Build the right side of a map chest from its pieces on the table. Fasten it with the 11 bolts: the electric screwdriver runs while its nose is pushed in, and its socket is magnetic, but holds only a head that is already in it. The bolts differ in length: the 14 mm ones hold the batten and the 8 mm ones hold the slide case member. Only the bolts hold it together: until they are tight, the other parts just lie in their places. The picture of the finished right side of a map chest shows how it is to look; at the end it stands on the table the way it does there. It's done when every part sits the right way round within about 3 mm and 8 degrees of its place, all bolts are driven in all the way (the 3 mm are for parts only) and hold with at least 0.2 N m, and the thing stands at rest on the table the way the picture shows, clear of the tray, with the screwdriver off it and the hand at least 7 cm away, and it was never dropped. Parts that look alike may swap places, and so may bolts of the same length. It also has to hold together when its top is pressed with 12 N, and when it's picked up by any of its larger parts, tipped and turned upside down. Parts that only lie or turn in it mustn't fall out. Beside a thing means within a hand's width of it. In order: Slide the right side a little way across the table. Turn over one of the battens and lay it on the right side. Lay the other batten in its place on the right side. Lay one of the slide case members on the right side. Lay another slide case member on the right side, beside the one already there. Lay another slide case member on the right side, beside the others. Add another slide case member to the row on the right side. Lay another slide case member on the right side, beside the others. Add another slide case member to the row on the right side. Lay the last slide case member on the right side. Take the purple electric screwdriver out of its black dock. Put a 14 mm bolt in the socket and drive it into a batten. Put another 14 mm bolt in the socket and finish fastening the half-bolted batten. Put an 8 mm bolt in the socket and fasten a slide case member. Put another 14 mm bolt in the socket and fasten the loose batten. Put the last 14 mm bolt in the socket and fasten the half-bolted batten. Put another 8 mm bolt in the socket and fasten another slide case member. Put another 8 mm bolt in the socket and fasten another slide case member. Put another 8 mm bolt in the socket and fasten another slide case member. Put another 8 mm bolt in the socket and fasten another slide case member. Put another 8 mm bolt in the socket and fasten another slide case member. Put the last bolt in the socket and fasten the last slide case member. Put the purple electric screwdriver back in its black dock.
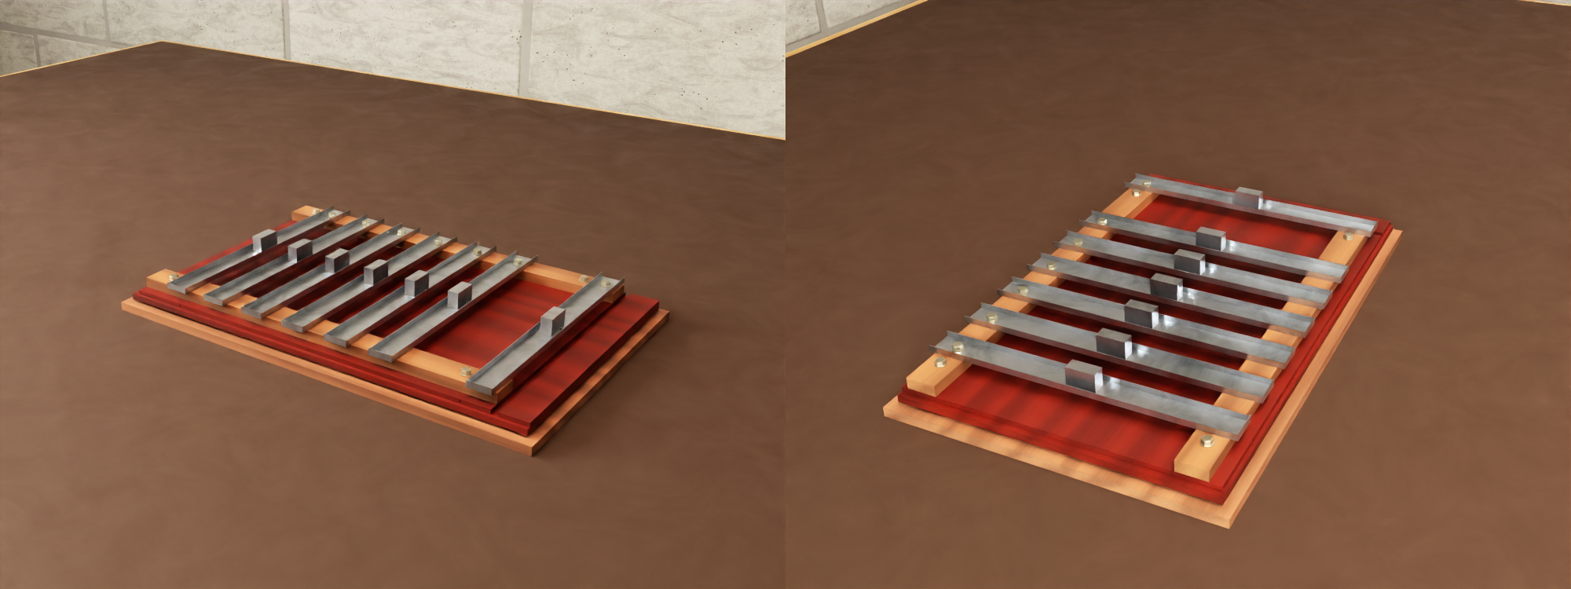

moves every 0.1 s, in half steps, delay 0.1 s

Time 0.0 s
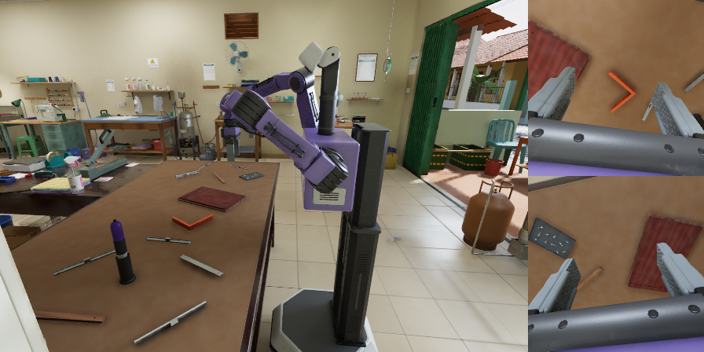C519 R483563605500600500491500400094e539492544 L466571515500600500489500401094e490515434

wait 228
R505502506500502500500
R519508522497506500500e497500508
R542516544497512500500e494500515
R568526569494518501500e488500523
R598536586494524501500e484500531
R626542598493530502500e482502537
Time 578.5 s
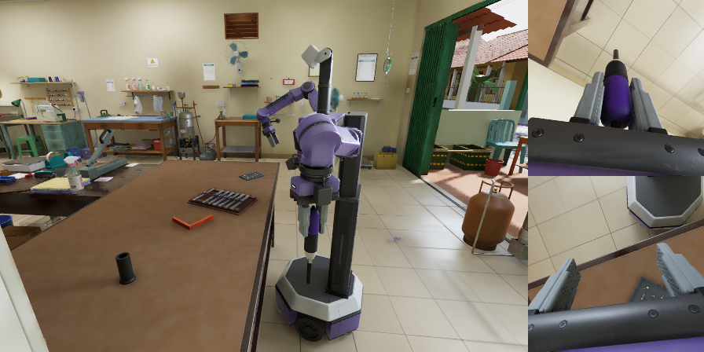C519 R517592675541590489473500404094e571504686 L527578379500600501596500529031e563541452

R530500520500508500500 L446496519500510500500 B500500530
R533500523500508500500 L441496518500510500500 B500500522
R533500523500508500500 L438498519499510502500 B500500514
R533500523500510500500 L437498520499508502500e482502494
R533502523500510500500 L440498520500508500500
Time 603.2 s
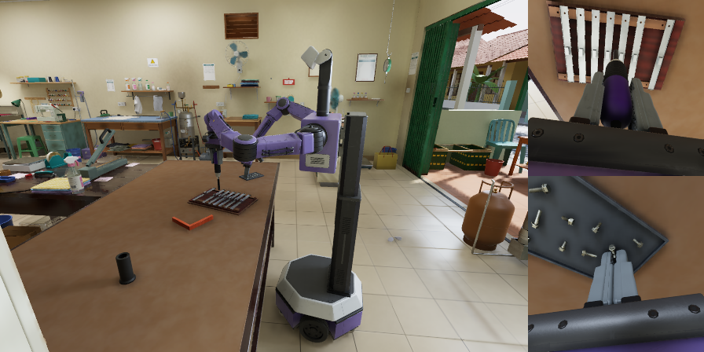C519 R467643663483598502489501401005e532528678 L439590561500600500415500552030e480555491

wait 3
R503500500
R506500499
R506500499500500500495
R504500501
hold
hold
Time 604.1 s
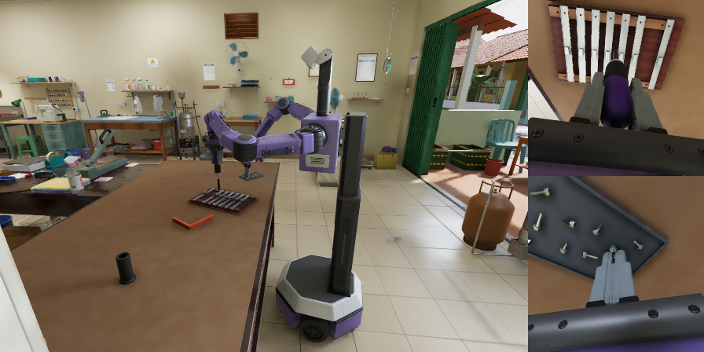C519 R468643663483598502489501401002e532528678 L439590561500600500415500552030e480555491

hold
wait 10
R501494498 L504498508
R501486498 L510496523503498500500
R503474500500506497500 L520494550507498498500
R503462502498514493500 L532492577511496496500
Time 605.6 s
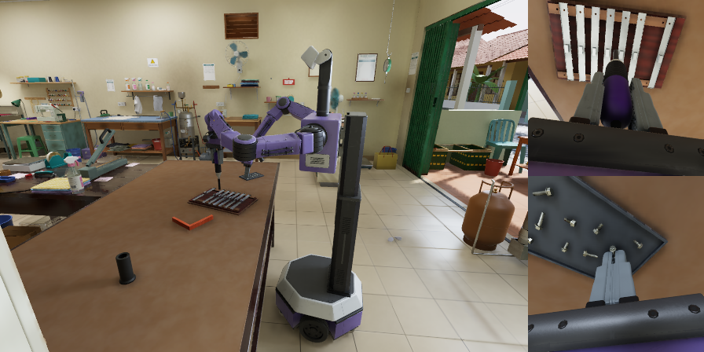C519 R468642663483598502489501401002e532527678 L440590563500600501414500552030e480555491

R509460504494530485500 L543490603513494492500e482502557
R514464508489548474500 L551490621516492492500
R520474510485564466500 L553490633517492490500
R523480510480576460500e492520504 L551490634519492492500e485506579
R524488508476580459500 L551490634519492492500
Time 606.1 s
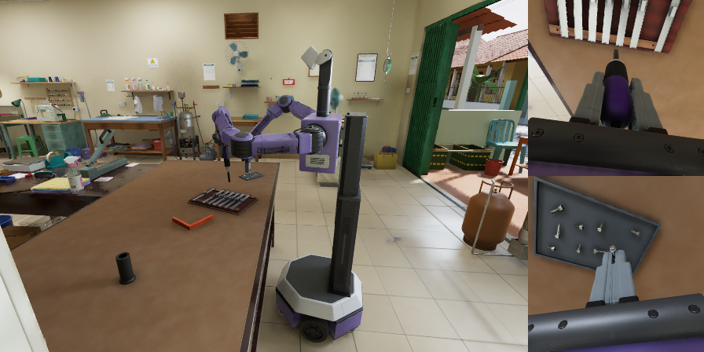C519 R470635664498600499460498408002e534525678 L449589586505599511412500548030e477554503

R522490507469584461500 L552490637520492493500e494514588
R519492504465584466500 L552492640520492493500
R518490503462584471500 L551490639520492493500e503512592
R516490502458584476500 L551490634519492494500
R513490502456584482500e545536554 L551490631519492494500e512510590
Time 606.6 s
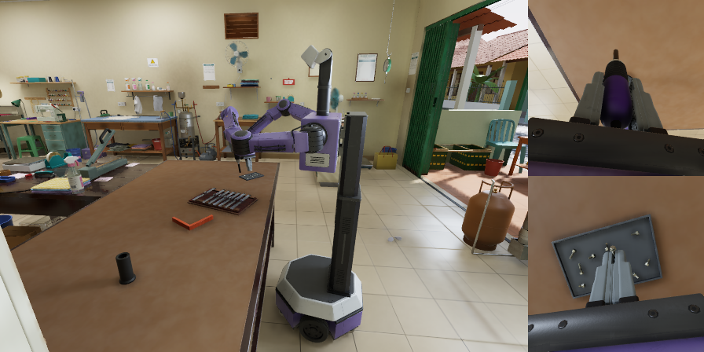C519 R474633666515594471414498448002e533531682 L460587615510596525410498543030e475556521

R509490502452584487500 L552492630519492494500
R505490504453584492500 L549494630519492494500e522510590
R501488506454580498500 L542500617516494495500
R501490506459570501500 L535508597514494495500
R501492506468554503500 L524518568510496497500
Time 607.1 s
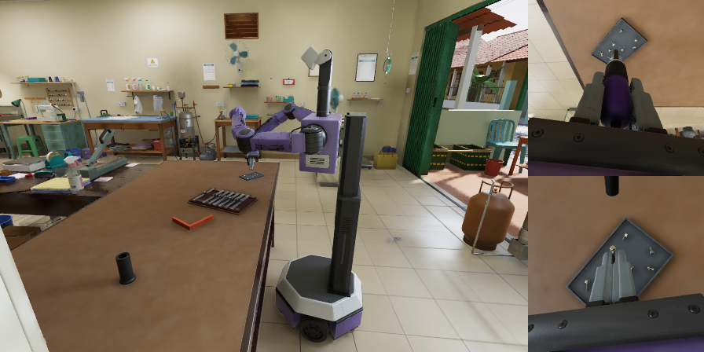C519 R476631667494578438400498508002e545537694 L470586642513592537407498538031e479557541

R500496503479536502500 L514522541e514518528
R500498500489520502500 L506520519
L501512508
L500504503
R500498500
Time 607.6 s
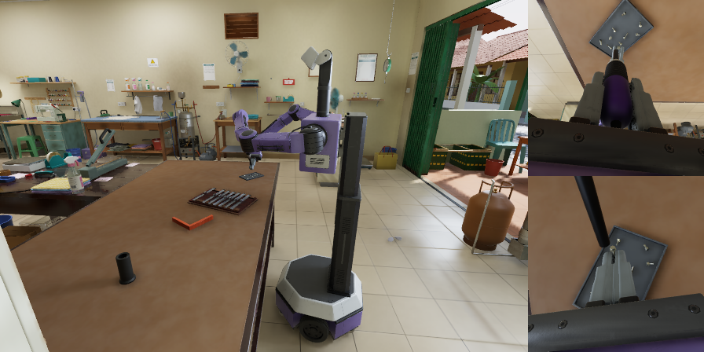C519 R476630668478569431404499529002e554540699 L472590649513591540407497536031e482560548

R500498500500500500500
hold
hold
R501500498
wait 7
L494502498
L491504496
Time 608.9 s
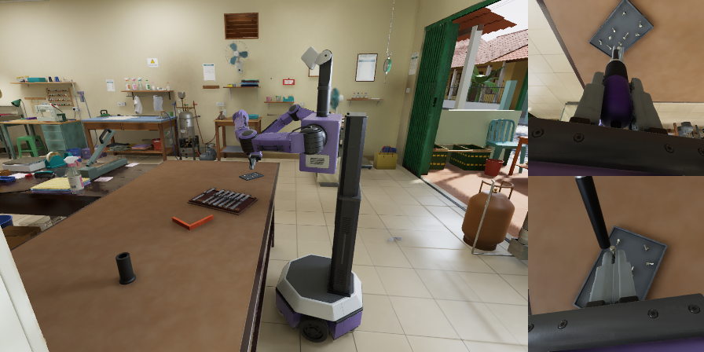C519 R476630668478569431404499529002e554540699 L472590649513591540407497536031e482560548

L490510497
L494512501
R500498500 L498512503
L501510506
L502506504
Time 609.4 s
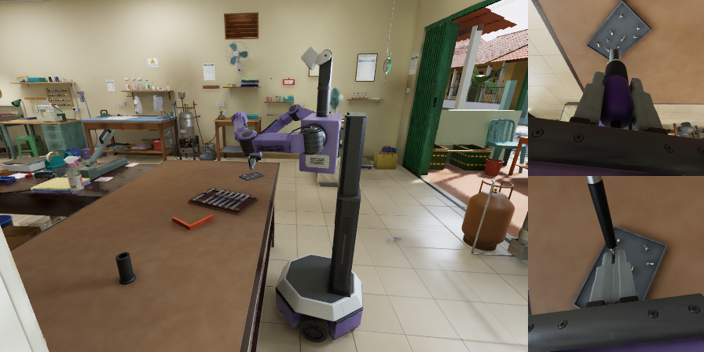C519 R476630668478569431404499529002e554540699 L471593649513591540407497536031e482560548

hold
L502502501
L502502501503500500500
hold
hold
hold
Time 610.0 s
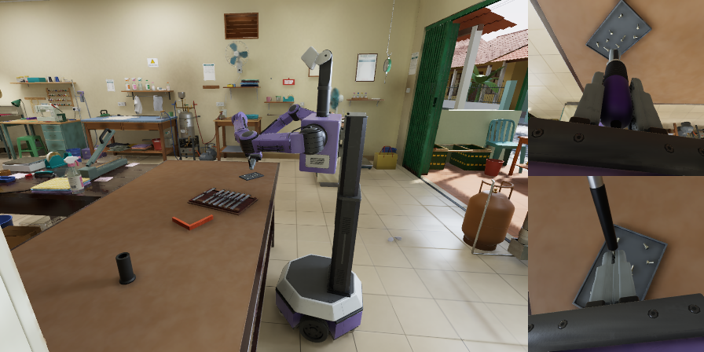C519 R476631668478570432404499529002e554540699 L471594650513591540407497536031e482561548

hold
hold
L501502498
L502502497
hold
L504502498
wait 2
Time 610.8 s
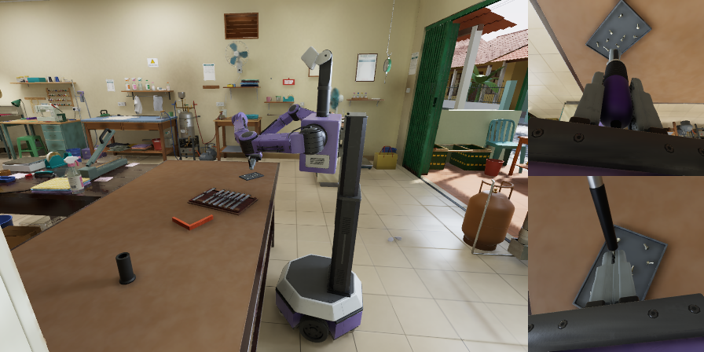C519 R476631668479570431404499529002e554540699 L471594649513590541407497536031e482561547

L500500503
hold
hold
hold
hold
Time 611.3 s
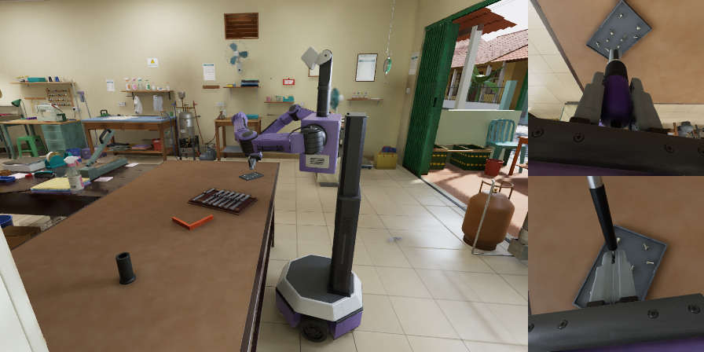C519 R476631668479570431404499529002e554540699 L471593650513591540407497536031e482561548

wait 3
L500502500
hold
L498502499
L500502497
hold
L500504497
L500502500
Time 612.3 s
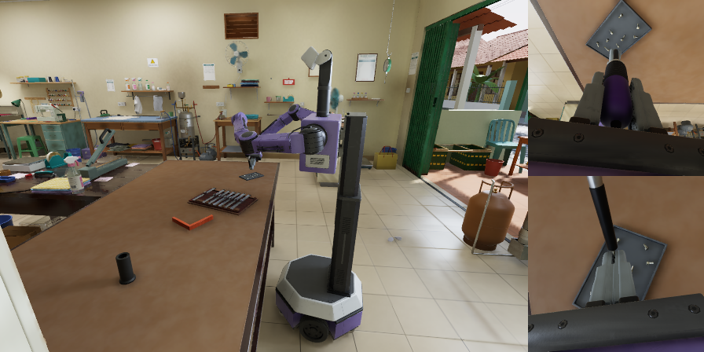C519 R476631668478570431404499529002e554540699 L470594649513590541407497536031e482561547

hold
L500500503
hold
hold
L502500501
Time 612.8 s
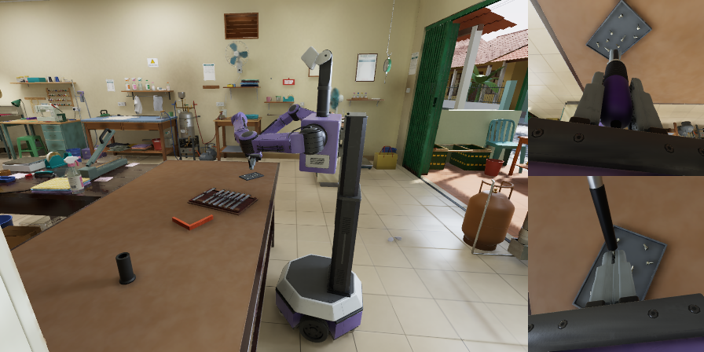C519 R476631668478570431404499529002e554540699 L470594650513591540407497536031e482561548

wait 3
L502500501502508504500
L502500501503522510500
L502500501505534516500e505510506
Re502502501 L502500501507542518500
L502500501508536516500
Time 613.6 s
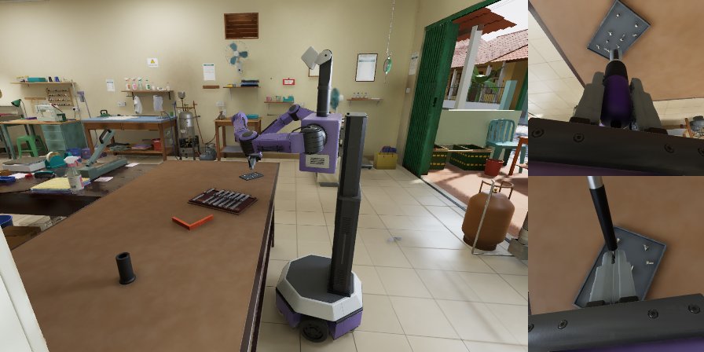C519 R476630668478570431404499529002e553540699 L470593650513591540412491548030e482561548

L500502500506524509500
hold
hold
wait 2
L502500501
L502500501502508504500
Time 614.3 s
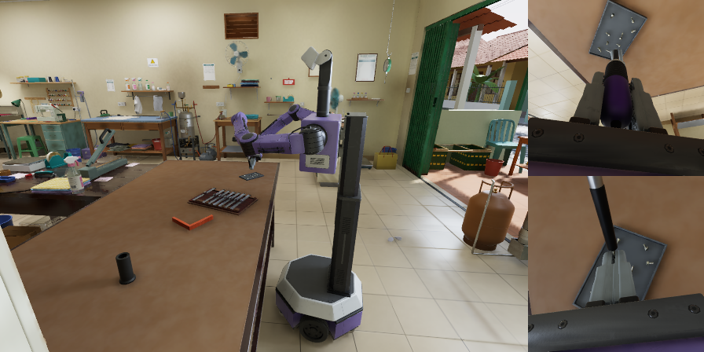C519 R476630668478569431404499529002e554540699 L470593649513591540420485559031e483563548

L502498501504524511500
L500498500505536516500
L500500500508544519500
L500500500508544519500
L501500498508544519500
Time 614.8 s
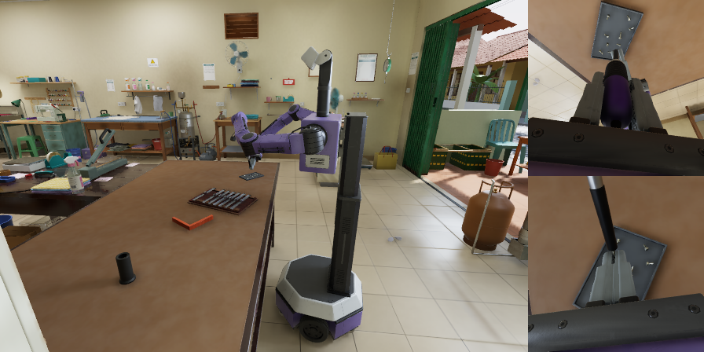C519 R476630668478569431404499529002e554540699 L470593650513591540433478571030e483563549

L501498498506534515500
L501498498503522510500
hold
hold
L500498500500500500500
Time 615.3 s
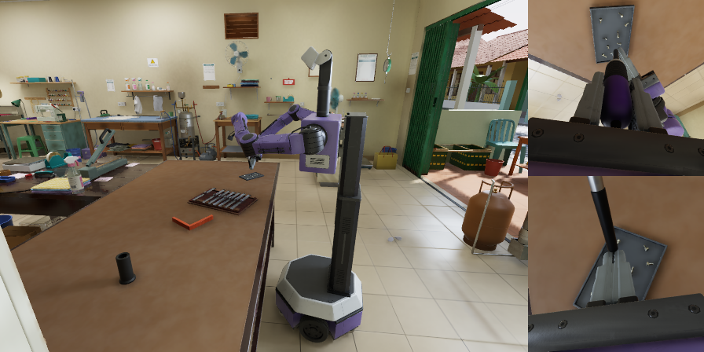C519 R476630668478569431404499529001e554540699 L470594650513590541453470583030e483564549

hold
hold
L501498498
L501500498
hold
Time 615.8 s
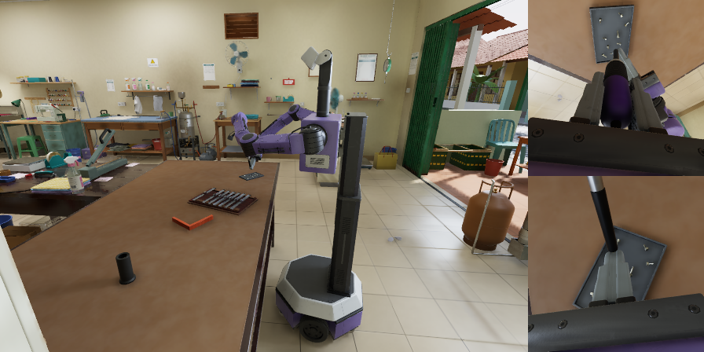C519 R476630668478569431404499529000e554540699 L470594650513591540453470583030e483564549

hold
hold
hold
hold
hold
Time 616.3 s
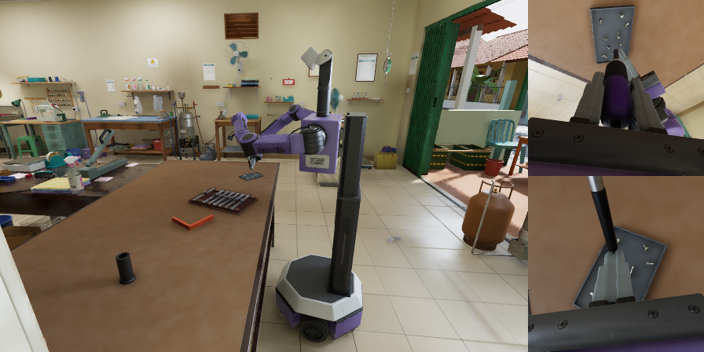C519 R476630668478569431404499529000e554540699 L470594650513591540453470583030e483564549

hold
hold
hold
hold
hold
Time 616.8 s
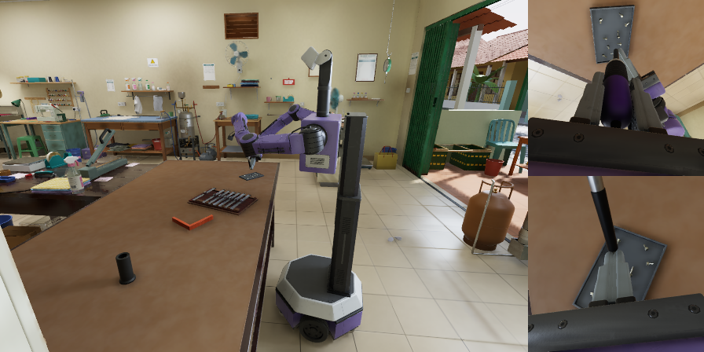C519 R476630668478569431404499529000e554540699 L470594650513591540453470583030e483564549

hold
hold
hold
hold
hold
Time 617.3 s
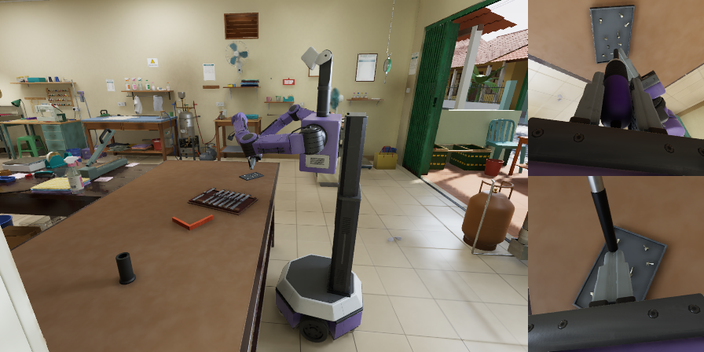C519 R476630668478569431404499529000e554540699 L470594650513590540453470583030e483564549

R501500498500500500514
R501500498500500500512
hold
R502502501 L500494497
R502504504 L498490496
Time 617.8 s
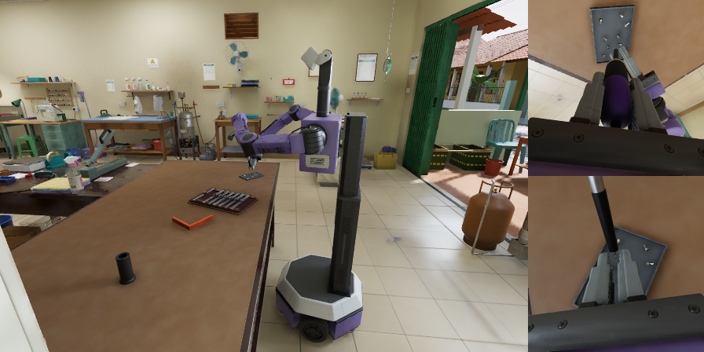C519 R476630668479569431404500529012e554540699 L470594650513591540453470583030e483564549

R503508510504500498500 L496480489e498498493
R505510514511500496500 L496472479500498500500
R508514513527500491500 L495468456497496500500
R507512510544500485505 L495470431496492502500
R507508508556500482500 L490478400490490503500e470496417
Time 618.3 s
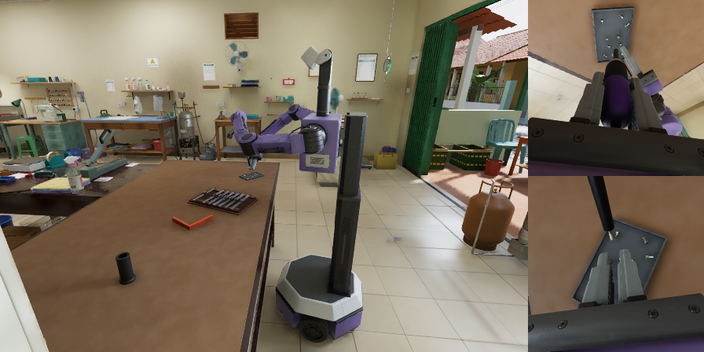C519 R476632670480573435404500529012e553539699 L470590647513591540452470583030e482563546

R504502508559500482500 L489486376488486503500
R502498507548500486497 L487494358485482504500e474498385
R502496507532500491500 L491498353485480504500
R502498504516500495500 L492502348483480502500e491490373
R503500502 L492504348482480501500
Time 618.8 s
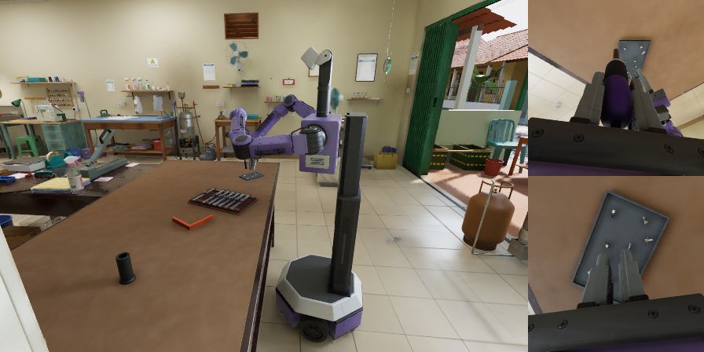C519 R477633671489593465404500529014e544524687 L467588622506594534444475579030e476562525

L491504346482480501500e509484376
L491506346482480501500
L491506346482478501500
L493508347482478501500e537482382
Re502500507 L496510346481478498500
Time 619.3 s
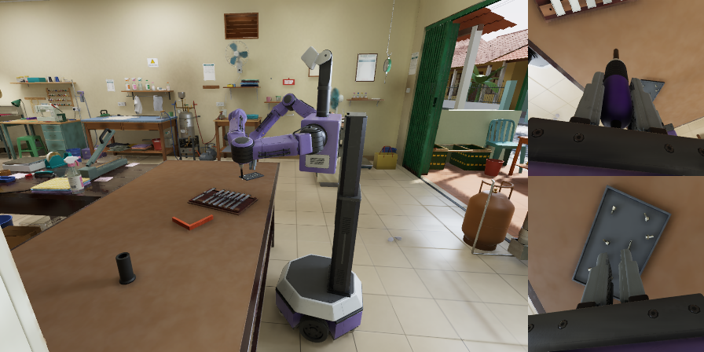C519 R477633671490594468404500529014e543522685 L466589590500597522433483572030e478558498

L496508346481478498500
L494510345482478497500
L493508347482478497500
L494510352482478497500e570490407
L494514362484480498500
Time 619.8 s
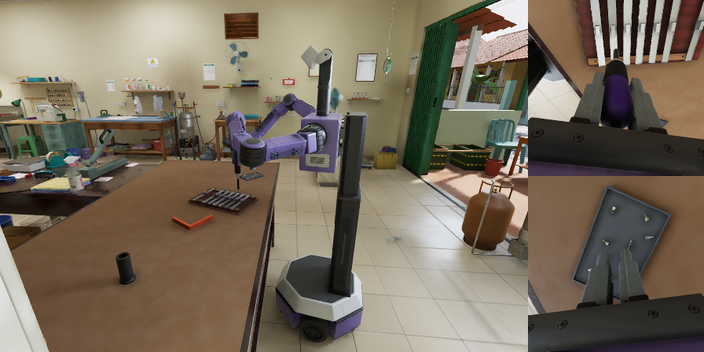C519 R477633671490594467404500529014e543523686 L465591555499600509421494561030e493554470

L497520388487484498500
L497526418490488497500
L502528451494492498500
L501526478
L500518493
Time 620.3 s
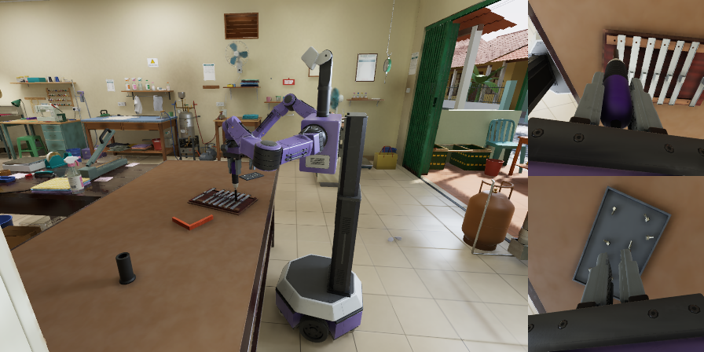C519 R478633671490594468404500529014e543523686 L464596536500600501415499553030e502555462

hold
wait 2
L500498500
L500498500499500502500
hold
hold
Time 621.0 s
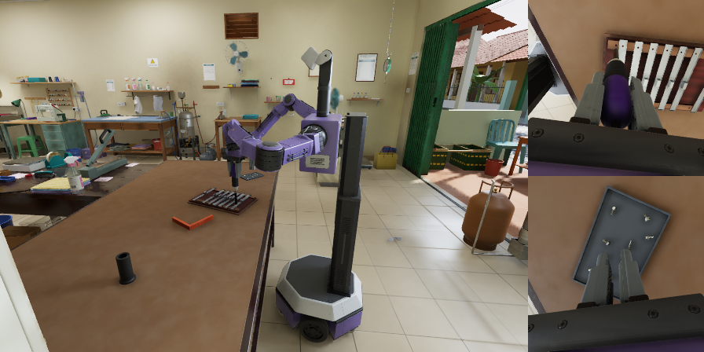C519 R477633671490594468404500529014e543523686 L464598535500600501415499553030e502555461

hold
hold
hold
hold
hold
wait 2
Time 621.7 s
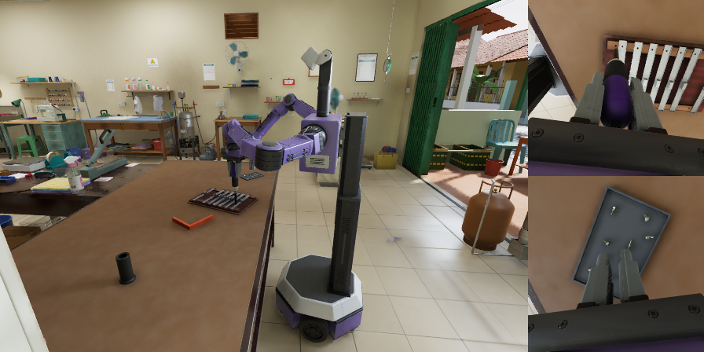C519 R477633671490594468404500529014e543523686 L464598535499600500415499553030e502555461

hold
hold
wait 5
L501498496
L497498490
L497500490
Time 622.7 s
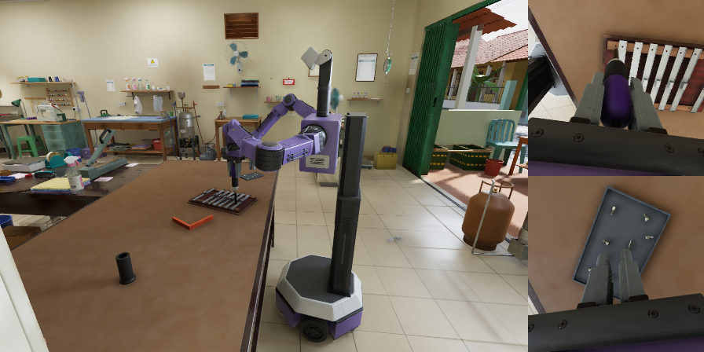C519 R477633671490594468404500529014e543523686 L464598534499600500415499553030e502555461

L498500493
L500502497
L500504500
L502506501
L502506501
